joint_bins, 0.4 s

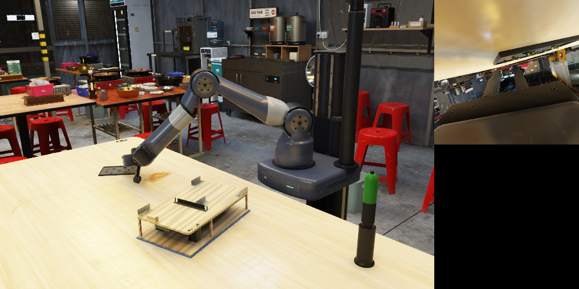R joints 32 71 62 -83 61 -53, 486 -496 793, -21 -89 -41, 97 -23 0, 30. Torso joints 430. Base. Camera 1184 949 1332, -60 -75 -29, -78 63 -3

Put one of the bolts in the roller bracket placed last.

128 129 127 128 128 128 70 128 128 128 128
